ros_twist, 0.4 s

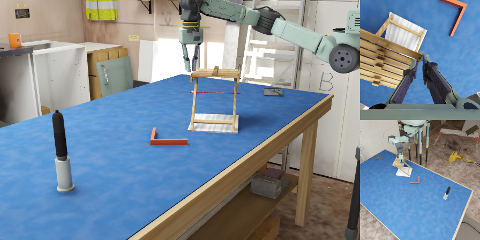R 736 289 238, 2 -2 -100, 64 77 0, 12. Base. Camera -122 1554 529, 56 -77 -32, -81 -58 -1

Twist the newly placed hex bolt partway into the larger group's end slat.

twist: {linear: {x: 0.004, y: -0.001, z: -0.023}, angular: {x: 0.00, y: 0.00, z: 0.00}}
gripper: {position: 0.012}
cmd_vel: {linear: {x: 0.000, y: 0.000}, angular: {z: 0.000}}
